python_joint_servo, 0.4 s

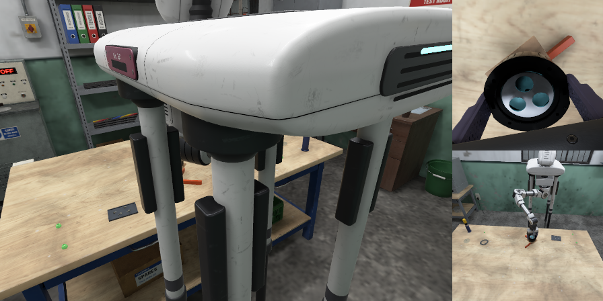R joints 62 103 -109 104 -81 69 17, 723 -114 117, 0 0 -100, 37 -93 0, 89. Torso joints 675. Base. Camera -355 295 678, 76 -50 -42, -56 -83 -2
arm.servo_j([1.078, 1.794, -1.898, 1.812, -1.421, 1.209, 0.296])
arm.gripper.move(0.089)
torso.move(0.675)
base.move(0.000, 0.000, 0.000)

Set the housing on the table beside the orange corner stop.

arm.servo_j([1.195, 1.763, -1.917, 1.683, -1.407, 1.214, 0.017])
arm.gripper.move(0.079)
